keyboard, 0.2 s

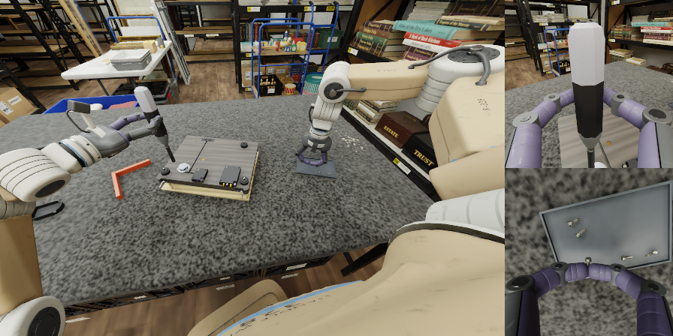R 217 452 457, 5 100 7, 90 -1 -44, 0, tips 0 -8 130, 0 6 130. L -262 223 397, 43 6 90, 90 -2 -43, 25, tips 0 21 145, 0 -21 146. Base. Head -29 46. Camera 1241, 0 72 70, 100 0 0

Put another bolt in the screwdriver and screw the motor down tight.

R> a14 r12 s1 i1 q3 L> a11 r10 k2 l3 x15
